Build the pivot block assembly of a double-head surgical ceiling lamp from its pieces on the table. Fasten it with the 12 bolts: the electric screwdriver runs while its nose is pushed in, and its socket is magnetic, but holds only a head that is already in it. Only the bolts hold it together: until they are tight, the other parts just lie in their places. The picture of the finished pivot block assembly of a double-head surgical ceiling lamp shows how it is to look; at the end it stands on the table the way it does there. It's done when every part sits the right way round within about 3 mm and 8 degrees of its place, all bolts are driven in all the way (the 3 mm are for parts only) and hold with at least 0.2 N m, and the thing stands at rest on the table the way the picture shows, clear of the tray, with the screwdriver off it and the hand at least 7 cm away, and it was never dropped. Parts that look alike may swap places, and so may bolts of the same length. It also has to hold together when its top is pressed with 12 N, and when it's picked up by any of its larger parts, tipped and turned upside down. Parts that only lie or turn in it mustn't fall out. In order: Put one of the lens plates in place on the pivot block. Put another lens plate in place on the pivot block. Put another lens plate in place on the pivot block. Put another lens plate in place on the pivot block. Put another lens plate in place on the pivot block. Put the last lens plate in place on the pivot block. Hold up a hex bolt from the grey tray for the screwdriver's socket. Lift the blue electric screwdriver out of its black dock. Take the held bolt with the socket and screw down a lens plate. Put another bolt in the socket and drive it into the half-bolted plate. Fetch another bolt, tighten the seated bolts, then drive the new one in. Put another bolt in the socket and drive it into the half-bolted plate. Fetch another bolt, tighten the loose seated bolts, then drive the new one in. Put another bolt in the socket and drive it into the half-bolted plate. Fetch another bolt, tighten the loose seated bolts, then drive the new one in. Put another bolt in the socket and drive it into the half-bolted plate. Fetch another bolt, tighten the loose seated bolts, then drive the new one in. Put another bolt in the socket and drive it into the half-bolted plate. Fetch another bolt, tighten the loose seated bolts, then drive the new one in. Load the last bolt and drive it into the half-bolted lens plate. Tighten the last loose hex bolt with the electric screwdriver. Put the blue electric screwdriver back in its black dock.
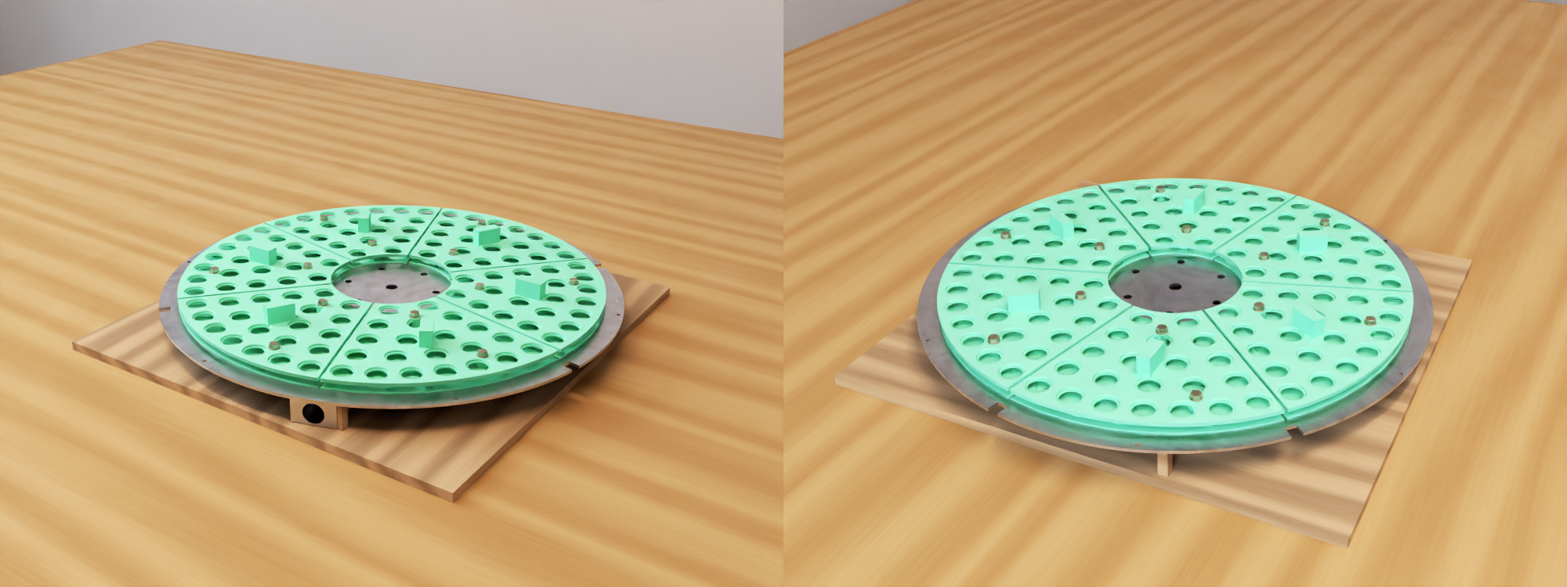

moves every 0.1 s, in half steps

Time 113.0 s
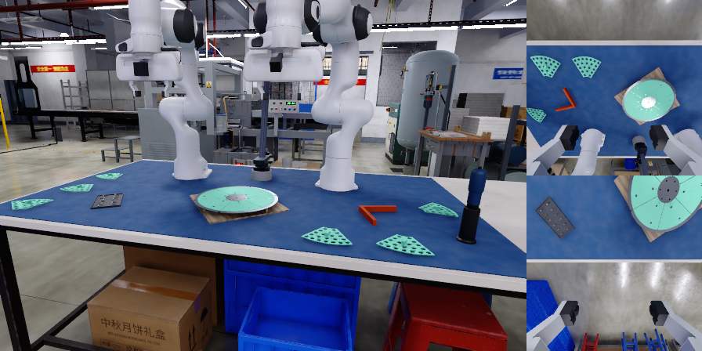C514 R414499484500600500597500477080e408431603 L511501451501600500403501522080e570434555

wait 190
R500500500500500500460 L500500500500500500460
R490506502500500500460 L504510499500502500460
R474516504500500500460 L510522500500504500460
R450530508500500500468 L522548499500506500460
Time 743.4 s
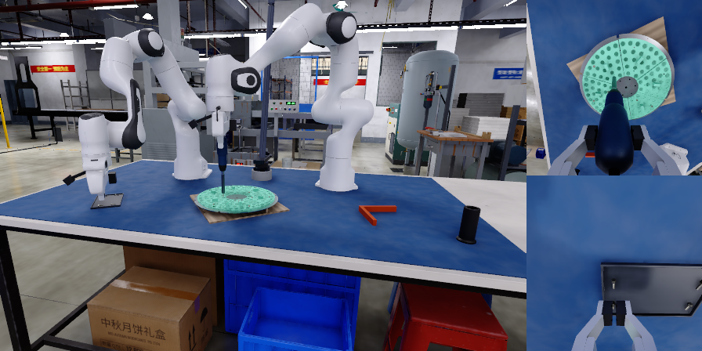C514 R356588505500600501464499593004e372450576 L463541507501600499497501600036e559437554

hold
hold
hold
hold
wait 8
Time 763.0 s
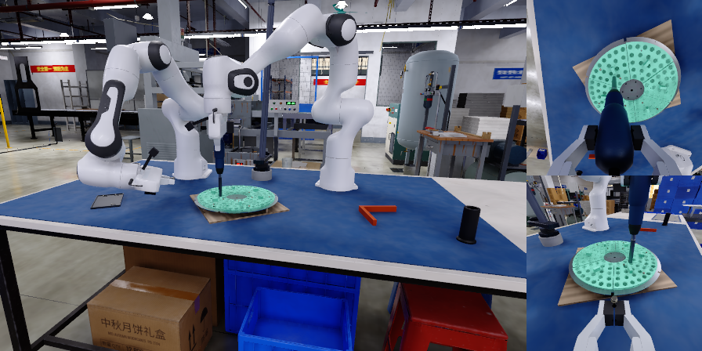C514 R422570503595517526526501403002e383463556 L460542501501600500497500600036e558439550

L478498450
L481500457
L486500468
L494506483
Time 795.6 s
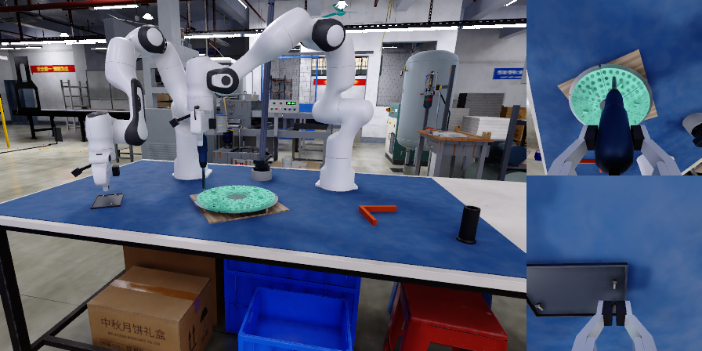C514 R346588531500600501468499595004e372444588 L443541520501600499497501600036e550442548

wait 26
R500504500500502500500 L498502500
R500510500500506500500 L498506500
R502516500500508500500 L500508500
R502518500500508500500 L500506500
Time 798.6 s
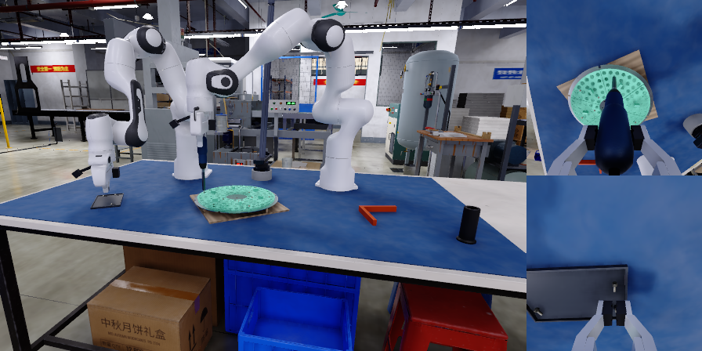C514 R346590531500600501471499596004e371445586 L443542520501600499497501600036e550443547

R500516502 L500504500e502504491
R500514500 L500504500
R500510498 L500502500
R500510500 L498502500
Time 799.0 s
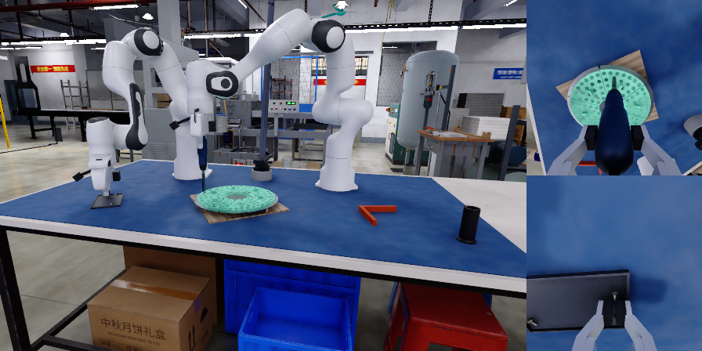C514 R346593531500600501473499596004e369447584 L443543520501600499497501600036e550443546

R500506500 L500502500
R500504500 L500504500
hold
R500502500
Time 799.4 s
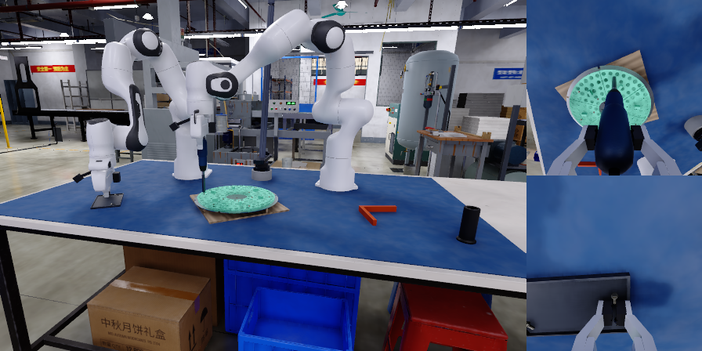C514 R346594531500600501473499596004e369448583 L443544520501600499497501600036e549444546

hold
hold
hold
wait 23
L502498500
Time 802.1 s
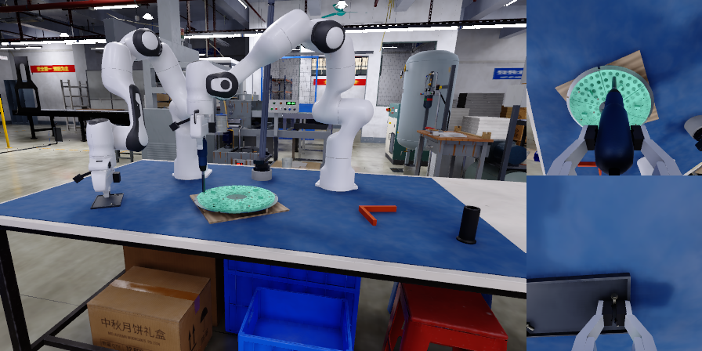C514 R346594531500600501473499596004e369448583 L443544520501600499497501600036e549444546

hold
R498500500 L502498500
R496500501
R496500499
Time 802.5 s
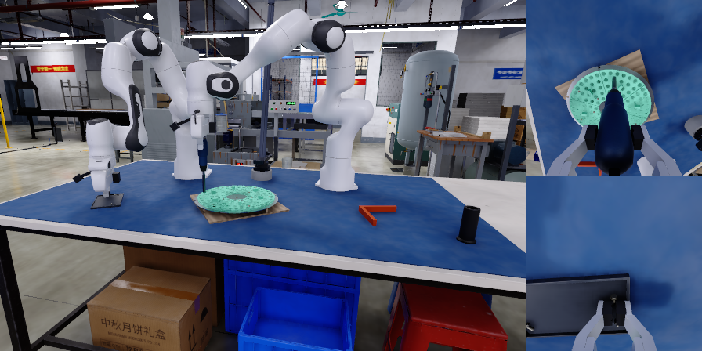C514 R346594531500600501473499596004e368448583 L443544520501600499497501600036e549444546

hold
hold
R500502500500500500495
hold
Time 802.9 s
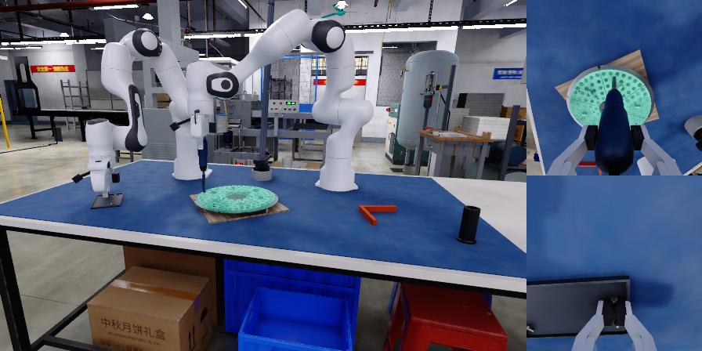C514 R345594531500600501473499596004e368448583 L443544520501600499497501600036e549444546

hold
hold
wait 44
R500498500
R500488500 L502498500
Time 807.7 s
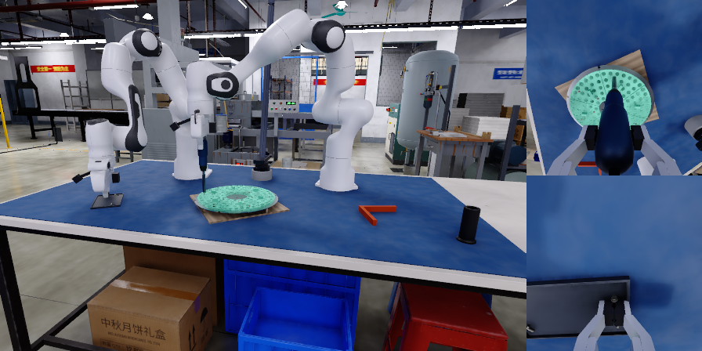C514 R346594531500600501473499596002e368448583 L443544520501600499497501600036e549444546

R500476500 L502498501
R500470500
R500472500500502500500 L500500500
R500482500500516500500 L500502500
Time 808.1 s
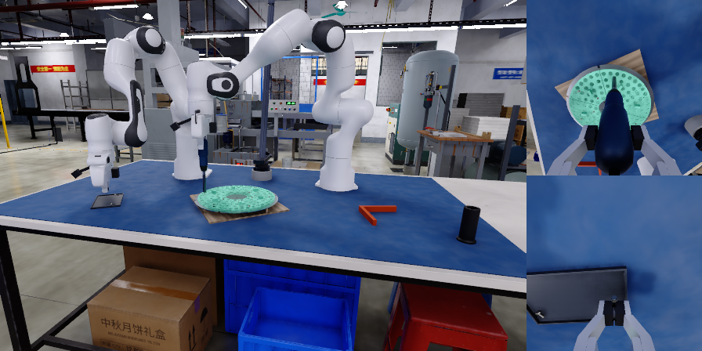C514 R345589531500600500474500596002e371444587 L444544520501600499497501600036e550443546

R500494500502536500500 L500504500
R500500500500562500500 L500504500
R500500500500584500500
R500500500500594500500 L500500500
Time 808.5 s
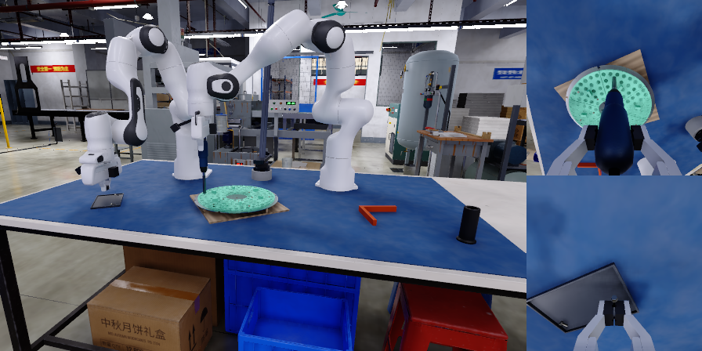C514 R345588531500600500518499598002e374444586 L444545520500600499497501600036e549444546

R500500500500596502500
R500500500500596502500
R500500500500596500500
R500500498500596500500
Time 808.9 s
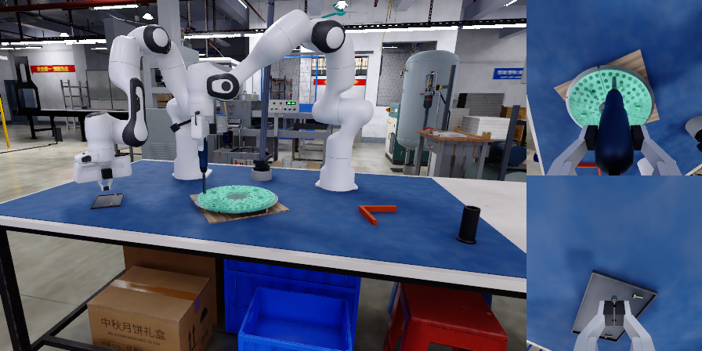C514 R345588531501600500580500560002e378443583 L444545520500600499497501600036e549444546

R500500498500596502500
R500498500502596501500
R500498500502592500500
R500500500500574500500
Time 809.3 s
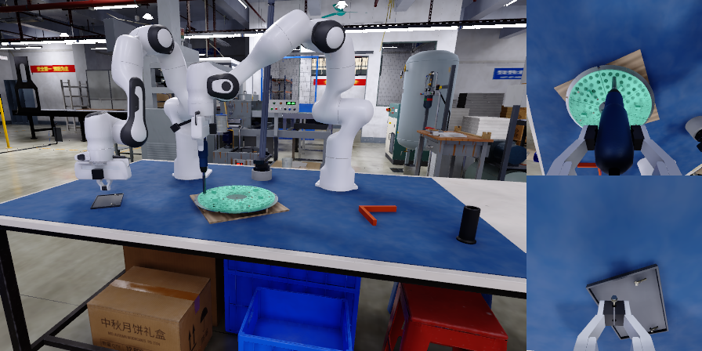C514 R345588531501600500600499491002e382443580 L444545520500600499497501600036e549444546

R500500500500552502500
R506496499504530501500
R515492494508514498500
R531484491515510494500
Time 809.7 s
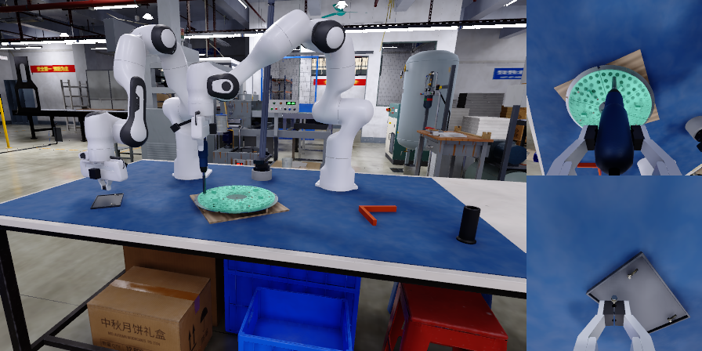C514 R347587531501600502593500464002e385443579 L444545520500600499497501600036e549444546

R544478487520514491500
R552474483526518490500
R553476481528520487500
R555480480527520485500
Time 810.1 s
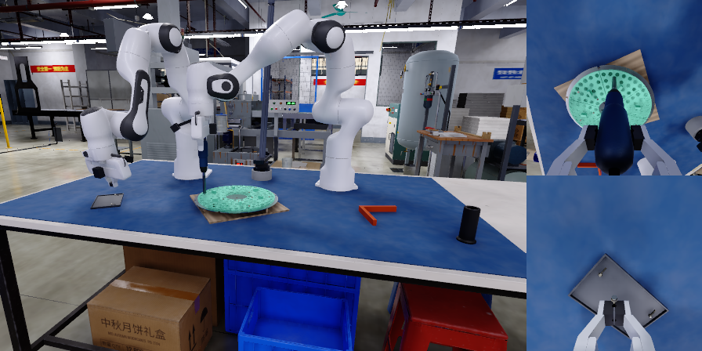C514 R355583528508598516589501454002e390441580 L444545520500600499497501600036e549444546

R557486480527520483500
R557490480526520481500
R556492478524520482500
R556492478524520480500
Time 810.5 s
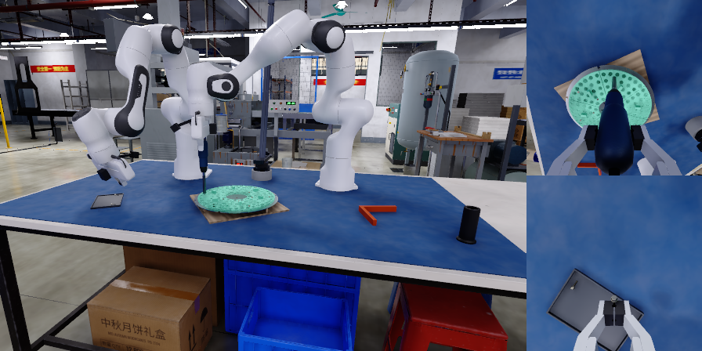C514 R369580523525591533579501439002e391443575 L444545520500600499497501600036e549444546

R556492478524520480500e503520468
R556492478521522478500
R556490478521522478500
R554490479521522476500
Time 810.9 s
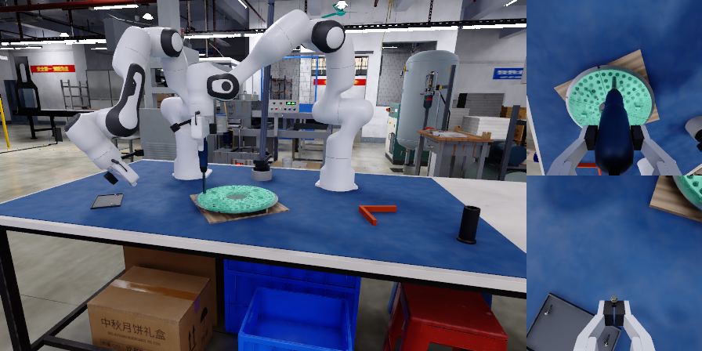C514 R379578518541581541570501428002e391447569 L444545520500600499497501600036e549444546

R556490476519522475500
R554492477519522475500
R554490477519522475500
R556490476516522473500
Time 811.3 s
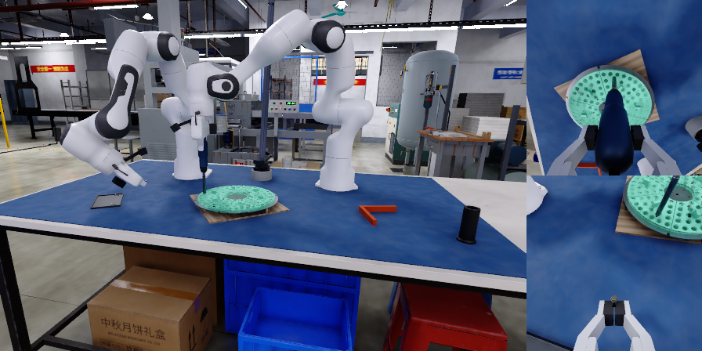C514 R393575513563564543556501417002e389452564 L444545520500600499497501600036e549444546

R556490476514522474500
R554490477514522472500
R554490475514522472500
R554490475511524470500
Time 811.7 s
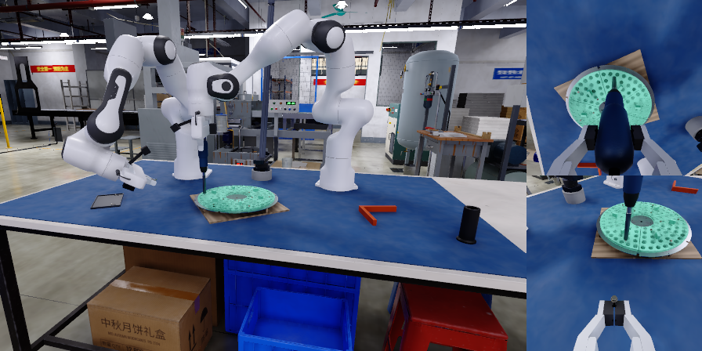C514 R404573507580546538542501409002e387457560 L444545520500600499497501600036e549444546

R554490477511522470500
R551490479510520473500
R550492484508518475500
R542492494505512478500
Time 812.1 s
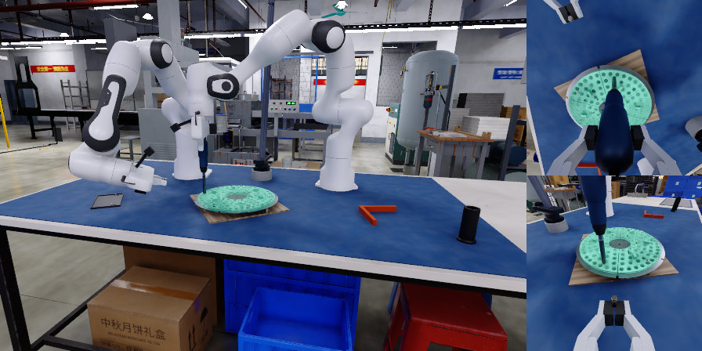C514 R416571503592527528529501404002e384461557 L444545520500600499497501600036e549444546

R534494504504506483500
R524496506503502487500
R515498504
R509500502
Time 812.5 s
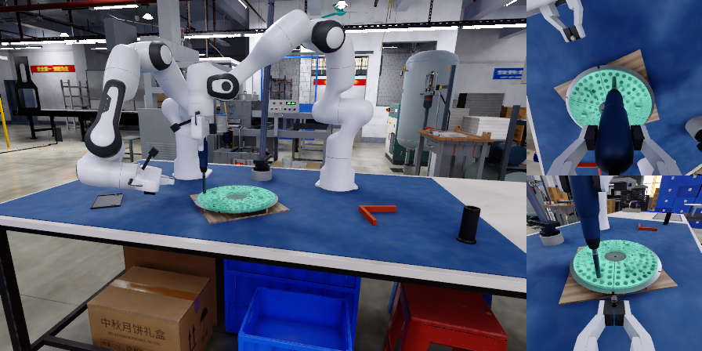C514 R422570503595517526526501404002e384463556 L444545520500600499497501600036e549444546

R502500501500500498500
R500500500
R498500500500502500500
R500500500
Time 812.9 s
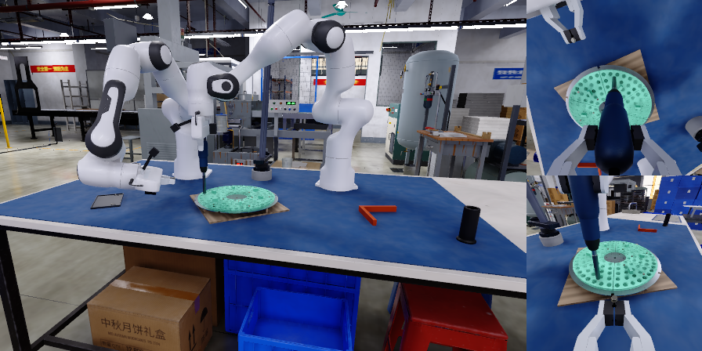C514 R422570503595517526526500403002e384463556 L444545520500600499497501600036e549444546

hold
hold
hold
hold
hold
hold
hold
hold
hold
hold
hold
hold
hold
hold
hold
hold
hold
hold
hold
hold
hold
hold
hold
hold
hold
L500500500
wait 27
L500502500
L500504500
L500506500
L502506501
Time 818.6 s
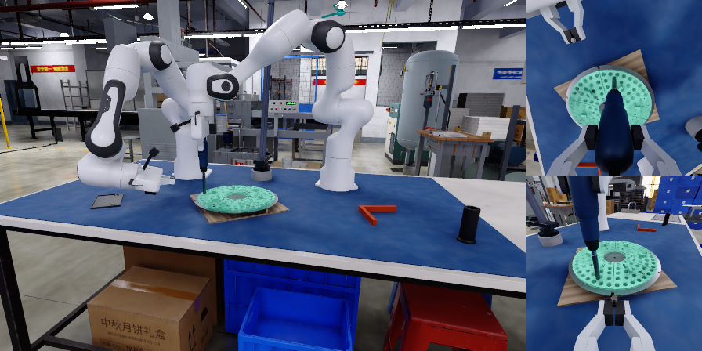C514 R422570503595517525526500403002e384462556 L444545520501600499497501600036e549444545

L502506501
L502508500
hold
hold
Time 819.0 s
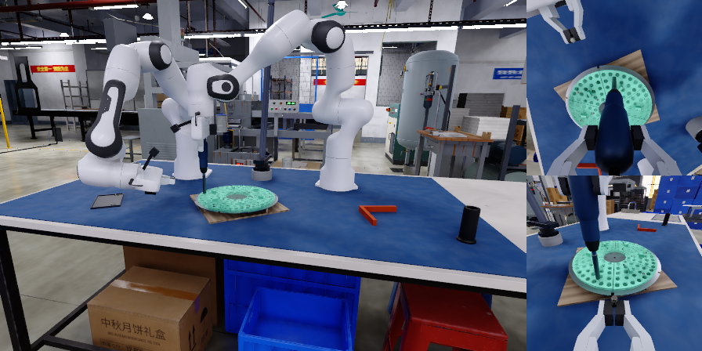C514 R422570503595517525526500403002e384462556 L444546520500600499497501600036e549444545

hold
hold
hold
L502508501
